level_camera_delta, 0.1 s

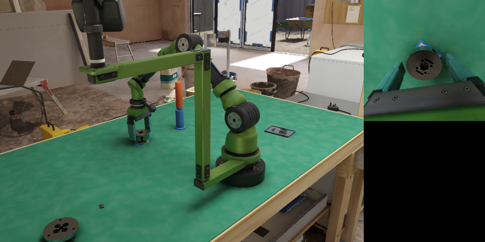R -193 557 1288, 0 100 0, -54 0 -84, 94. Camera 596, -1 37 93, 100 3 0

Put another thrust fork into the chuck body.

R502473489500498500497
